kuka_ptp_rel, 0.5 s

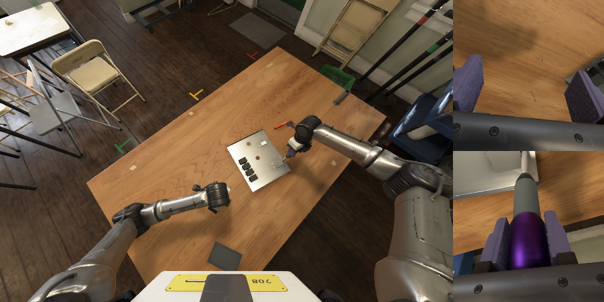R joints 59 49 -86 88 73 -82 12, 486 -337 195, -20 -9 -98, 47 -88 -1, 36. L joints 21 21 -70 120 27 -105 136, 264 28 173, 0 0 -100, 86 -51 1, 94. Torso joints 521. Base. Head 0 69. Camera 216 0 884, 36 0 -93, 0 -100 0

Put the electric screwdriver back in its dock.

R: PTP_REL {A1 0.36, A2 0.45, A3 0.20, A4 0.71, A5 0.22, A6 -0.55, A7 0.13}
R: GRIP(0.1)
